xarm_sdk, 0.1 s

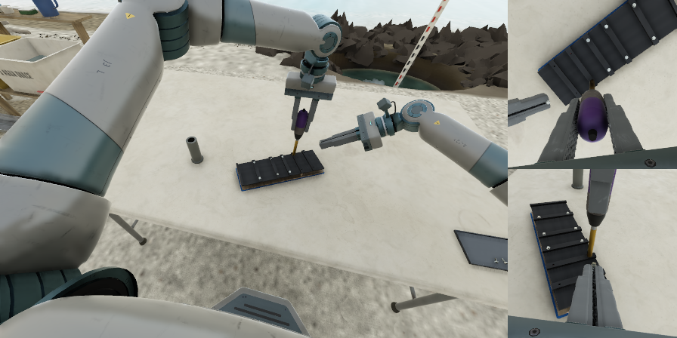R 680 -97 860, -2 82 -57, 100 2 -1, 2. L 673 -4 925, 3 0 -100, -2 100 0, 33. Base. Head 14 50. Camera 130 17 1331, 62 16 -77, 24 -97 0
right.set_servo_cartesian([679.8, -97.4, 860.4, -179.4, -55.0, 90.4])
right.set_gripper_position(12)
left.set_servo_cartesian([672.7, -4.3, 925.4, 179.7, 1.4, -179.1])
left.set_gripper_position(219)
base.move(0.0, 0.0, 0.0)
head.move(14.1, 50.0)

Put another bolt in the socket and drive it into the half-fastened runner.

right.set_servo_cartesian([680.0, -97.5, 860.2, -179.3, -55.0, 90.4])
right.set_gripper_position(1)
left.set_servo_cartesian([672.5, -4.7, 921.1, 179.7, 1.4, -179.4])
left.set_gripper_position(1)
head.move(13.9, 50.1)
